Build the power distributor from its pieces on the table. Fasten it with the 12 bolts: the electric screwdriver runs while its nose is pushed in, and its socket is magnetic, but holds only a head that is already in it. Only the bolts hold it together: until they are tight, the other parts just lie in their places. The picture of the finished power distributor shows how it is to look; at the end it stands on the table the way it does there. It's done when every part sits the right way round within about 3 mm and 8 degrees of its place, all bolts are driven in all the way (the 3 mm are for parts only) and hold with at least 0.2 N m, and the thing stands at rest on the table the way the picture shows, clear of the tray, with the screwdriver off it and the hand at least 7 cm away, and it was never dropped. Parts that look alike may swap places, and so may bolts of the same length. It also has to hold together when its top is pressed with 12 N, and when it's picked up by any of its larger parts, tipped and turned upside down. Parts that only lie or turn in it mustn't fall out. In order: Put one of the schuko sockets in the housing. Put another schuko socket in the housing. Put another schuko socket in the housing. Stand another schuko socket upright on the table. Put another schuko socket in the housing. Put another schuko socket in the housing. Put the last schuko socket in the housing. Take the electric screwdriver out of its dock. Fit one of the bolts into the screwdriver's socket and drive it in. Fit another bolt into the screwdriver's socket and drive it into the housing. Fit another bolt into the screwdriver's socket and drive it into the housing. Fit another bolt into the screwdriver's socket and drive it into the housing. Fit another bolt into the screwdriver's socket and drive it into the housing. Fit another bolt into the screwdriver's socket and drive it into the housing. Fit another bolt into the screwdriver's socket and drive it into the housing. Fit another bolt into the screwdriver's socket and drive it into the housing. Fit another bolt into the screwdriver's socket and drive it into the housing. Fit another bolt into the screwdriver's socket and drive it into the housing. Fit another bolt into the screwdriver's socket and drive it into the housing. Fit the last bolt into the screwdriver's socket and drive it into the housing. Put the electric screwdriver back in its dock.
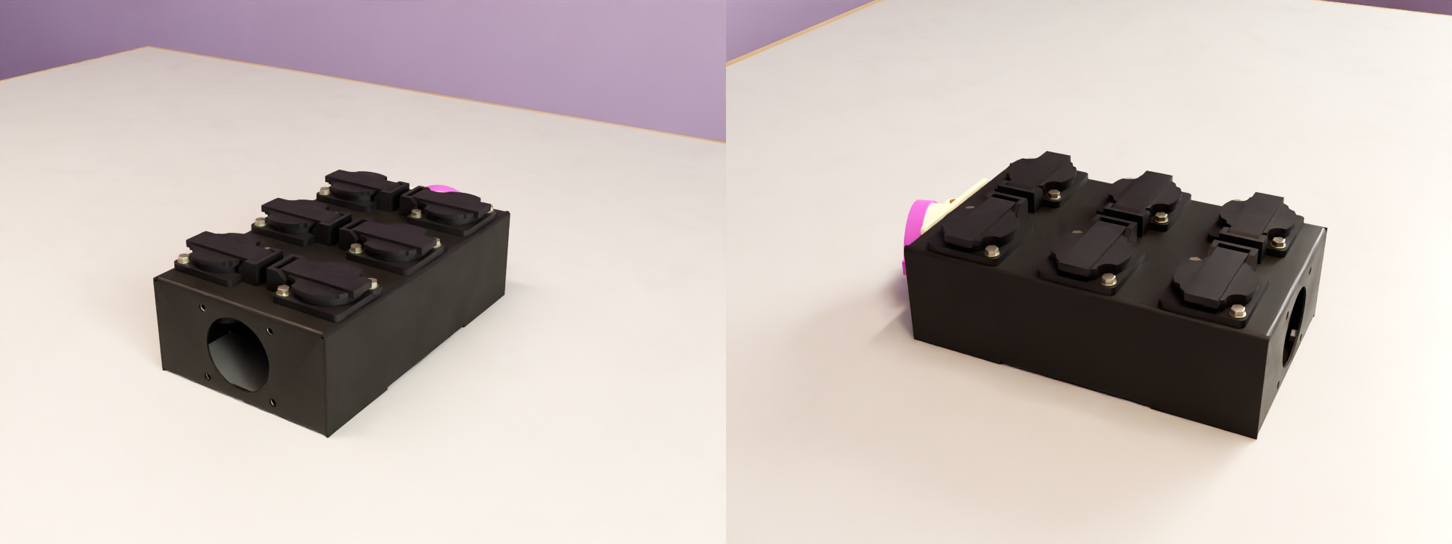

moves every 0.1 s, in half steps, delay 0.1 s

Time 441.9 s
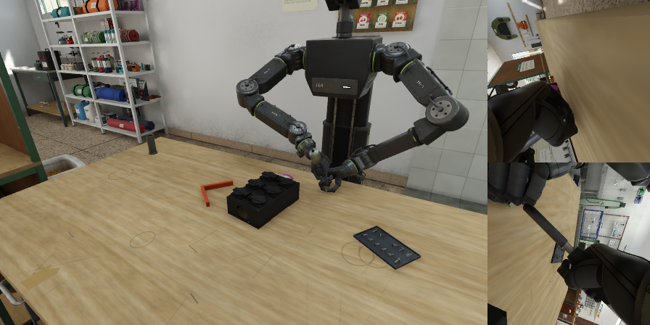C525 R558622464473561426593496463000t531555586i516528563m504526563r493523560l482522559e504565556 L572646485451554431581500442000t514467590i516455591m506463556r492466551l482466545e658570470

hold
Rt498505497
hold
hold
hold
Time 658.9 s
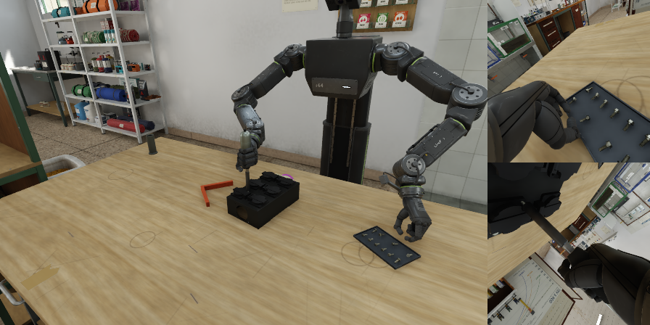C525 R489599453422509438563516424000t531555585i516528563m505526563r493522560l482522559e502578571 L606641410466594491473500596004t515472590i515449592m505463562r491466556l482467550e671563470

hold
hold
hold
hold
hold
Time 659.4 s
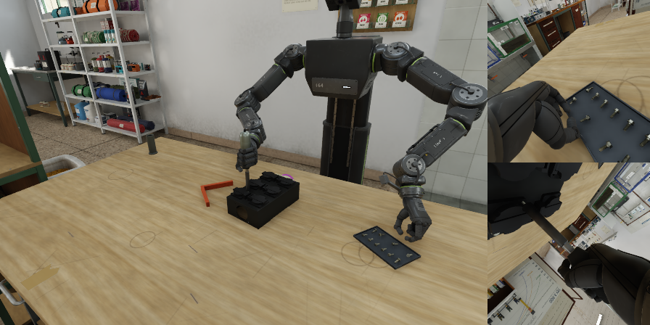C525 R489599453422509438563515424000t531555585i516528563m505526563r493522560l482522559e503579572 L606641410466594491473500596004t515472590i515449592m505463562r491466556l482467550e671563470

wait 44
R500500500
R497504500
R497508500
R497510500
R497512500
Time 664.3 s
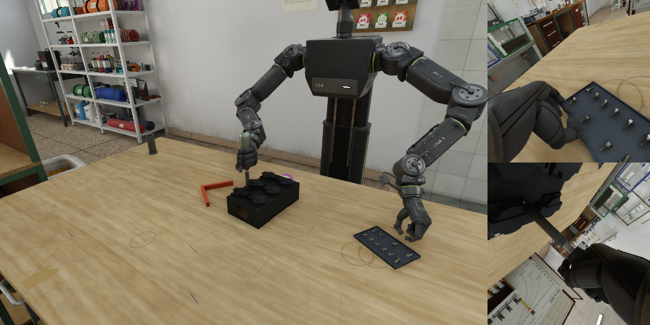C525 R488599453423510438563516424000t531555585i516528563m505526563r493522560l482522559e503579571 L606640410466594491473500596004t515472590i515449592m505463562r491466556l482467550e671563470

R496510501
R497508502
R497508502
hold
